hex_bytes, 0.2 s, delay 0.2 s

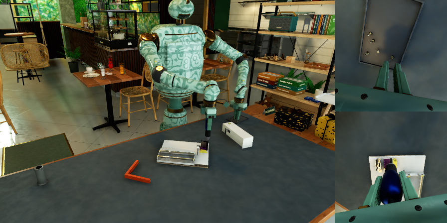R 217 571 1145, 0 100 -1, 3 -1 -100, 35. L 495 706 1555, -2 100 -2, 66 0 -75, 11. Base. Camera 1505, 0 39 92, 100 0 0

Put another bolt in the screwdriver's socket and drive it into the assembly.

8037FE7E9800800800C77800800800800800800E55800800800
